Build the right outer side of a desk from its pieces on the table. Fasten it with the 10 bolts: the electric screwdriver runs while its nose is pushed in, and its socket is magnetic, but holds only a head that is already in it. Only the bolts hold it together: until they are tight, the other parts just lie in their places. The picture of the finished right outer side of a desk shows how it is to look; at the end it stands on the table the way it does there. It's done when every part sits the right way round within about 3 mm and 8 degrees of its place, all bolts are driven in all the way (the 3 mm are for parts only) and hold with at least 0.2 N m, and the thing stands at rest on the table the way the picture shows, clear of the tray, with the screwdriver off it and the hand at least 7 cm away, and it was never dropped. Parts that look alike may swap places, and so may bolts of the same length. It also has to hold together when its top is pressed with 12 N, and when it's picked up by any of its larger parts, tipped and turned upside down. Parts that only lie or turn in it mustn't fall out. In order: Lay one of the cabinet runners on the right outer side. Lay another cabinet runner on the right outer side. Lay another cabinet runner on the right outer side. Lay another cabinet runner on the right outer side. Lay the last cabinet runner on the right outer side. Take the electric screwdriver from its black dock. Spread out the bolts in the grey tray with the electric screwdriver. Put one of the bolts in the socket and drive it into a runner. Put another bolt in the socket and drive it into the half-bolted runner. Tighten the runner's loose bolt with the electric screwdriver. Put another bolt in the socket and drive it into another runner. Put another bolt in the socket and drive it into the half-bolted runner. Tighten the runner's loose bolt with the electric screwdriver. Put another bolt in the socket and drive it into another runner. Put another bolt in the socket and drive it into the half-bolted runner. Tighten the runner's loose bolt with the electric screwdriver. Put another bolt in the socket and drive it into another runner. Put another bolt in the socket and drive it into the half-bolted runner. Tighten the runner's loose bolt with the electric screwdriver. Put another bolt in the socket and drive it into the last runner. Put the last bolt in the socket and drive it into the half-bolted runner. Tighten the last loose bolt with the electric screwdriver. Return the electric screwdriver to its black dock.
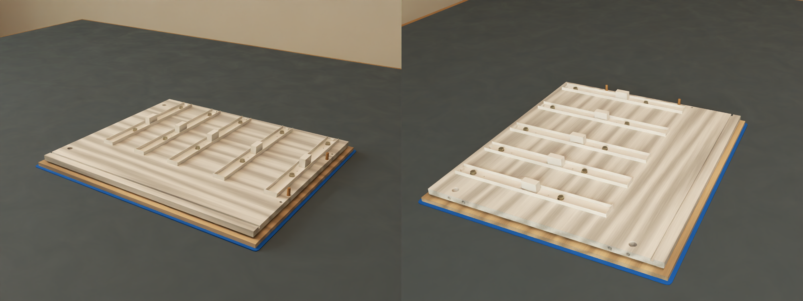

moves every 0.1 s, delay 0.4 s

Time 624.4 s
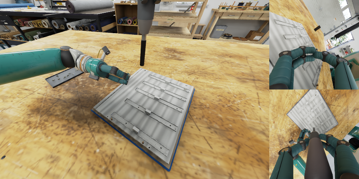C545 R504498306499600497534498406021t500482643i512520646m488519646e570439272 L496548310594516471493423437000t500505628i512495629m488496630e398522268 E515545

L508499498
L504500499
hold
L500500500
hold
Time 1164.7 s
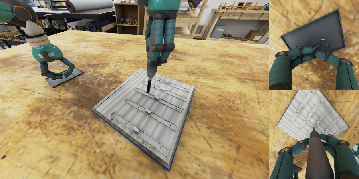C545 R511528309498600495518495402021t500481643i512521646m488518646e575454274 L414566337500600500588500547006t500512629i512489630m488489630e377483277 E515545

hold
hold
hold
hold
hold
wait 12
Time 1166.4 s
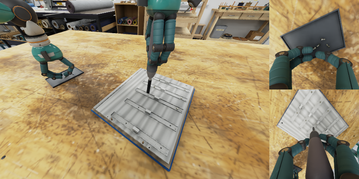C545 R511528309498600495518495402021t500481643i512521646m488518646e575454274 L414566337500600500588500547006t500512629i512489630m488489630e377483277 E515545

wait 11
R501500499
hold
R501501499
R500501500
R500501500
R500501500
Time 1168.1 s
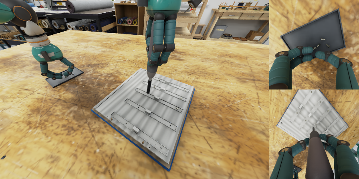C545 R512528309498600495518495402021t500481643i512521646m488518646e575454274 L414566337500600500588500547006t500512629i512489630m488489630e377483277 E515545

hold
R500500501
hold
R499500500
hold
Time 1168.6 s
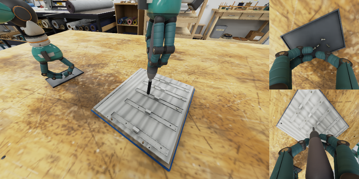C545 R512529309498600495518495402021t500481643i512521646m488518646e575455274 L414566337500600500588500547006t500512629i512489630m488489630e377483277 E515545

hold
hold
R501499500
hold
R500499499
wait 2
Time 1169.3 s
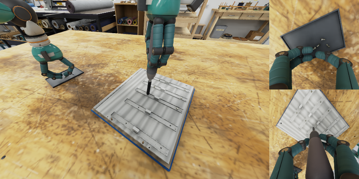C545 R511530309498600495518495402021t500481643i512521646m488518646e575455274 L414566337500600500588500547006t500512629i512489630m488489630e377483277 E515545

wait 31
R501499500
R501500500
hold
R500500500
R500500500
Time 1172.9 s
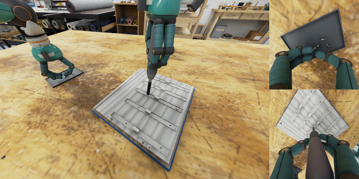C545 R512530309498600495518495402021t500481643i512521646m488518646e575455274 L414566337500600500588500547006t500512629i512489630m488489630e377483277 E515545

R500501500
hold
R500500500
R500500500
hold
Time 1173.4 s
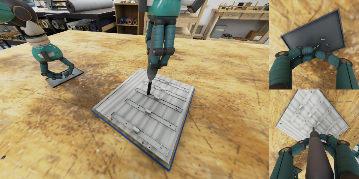C545 R512530309498600495518495402021t500481643i512521646m488518646e575456274 L414566337500600500588500547006t500512629i512489630m488489630e377483277 E515545

hold
hold
hold
hold
L500500500
hold
hold
hold
hold
hold
L500500500
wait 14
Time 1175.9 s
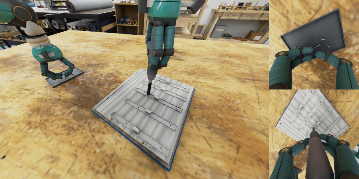C545 R512531309498600495518495402021t500481643i512521646m488518646e575456274 L414566337500600500588500547006t500512629i512489630m488489630e377483277 E515545

hold
hold
hold
hold
hold
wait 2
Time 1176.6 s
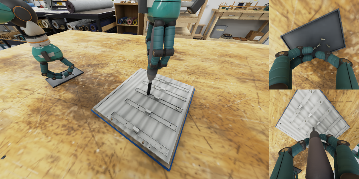C545 R512531309498600495518495402021t500481643i512521646m488518646e575456274 L414566337500600500588500547006t500512629i512489630m488489630e377483277 E515545

hold
hold
hold
hold
hold
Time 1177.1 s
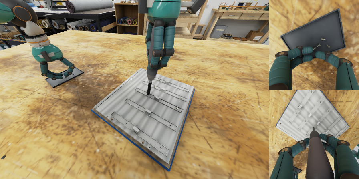C545 R512531309498600495518495402021t500481643i512521646m488518646e575456274 L414566337500600500588500547006t500512629i512489630m488489630e377483277 E515545

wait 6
R500501500
R501502499
R501504499
R501505499m500486495
R500505500
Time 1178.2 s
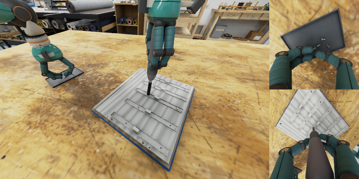C545 R512531309498600495518495402021t500481643i512521646m488518646e575456274 L414566337500600500588500547006t500512629i512489630m488489630e377483277 E515545

hold
R500504499
R499504498
hold
hold
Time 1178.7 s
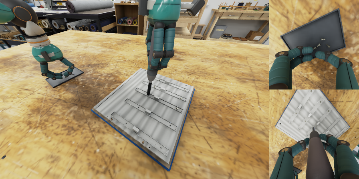C545 R512531309498600495518496402021t500482643i512521646m488518646e575456274 L414566337500600500588500547006t500512629i512489630m488489630e377483277 E515545

hold
hold
hold
R501504500
hold
